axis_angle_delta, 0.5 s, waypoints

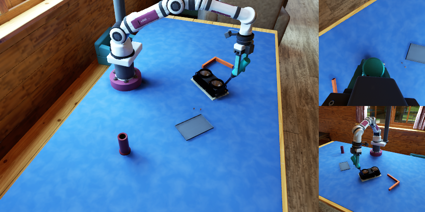R 565 34 180, 12 -7 -99, -57 -82 -1, 33. Camera 486 -901 814, -22 67 -71, 95 31 0

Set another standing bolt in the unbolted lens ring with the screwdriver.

position: 0.2 -0.1 0.0; rotation: -0.44 -0.90 -0.03 0.7; gripper: 0.0
